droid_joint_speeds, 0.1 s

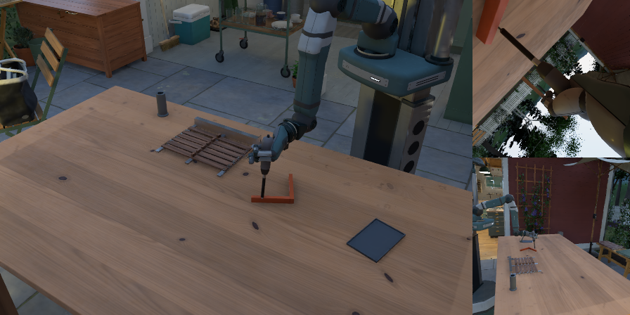R joints -14 62 114 -82 -91, 665 111 181, 92 -40 -3, 40 92 -5, 0, tips 35 64 102, 20 39 67, 6 36 69. Torso joints 711. Base. Camera 1239 1015 880, -43 -71 -55, -85 52 -1

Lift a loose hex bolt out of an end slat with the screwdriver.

[0.00, 0.00, 0.00, 0.00, 0.00, 1.00, 0.000, 0.000, 0.000, 0.000, 0.000, 0.000, 0.000, 0.000, 0.000, 0.000, 0.000, 0.000, 0.00]
